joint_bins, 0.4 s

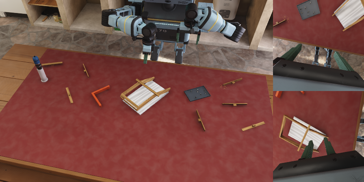R joints 145 22 -94 95 -78 95 -26, 525 -85 207, 12 -9 -99, -98 -14 -11, 36. L joints 138 36 -64 113 -64 115 -94, 402 159 294, -2 1 -100, -1 -100 -1, 110. Torso joints 303. Base. Camera 1714 158 1241, -65 -17 -74, -22 98 -3

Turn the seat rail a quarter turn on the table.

119 104 117 87 113 119 187 84 128 128 128 128 128 128 128 255 128 128 128 128
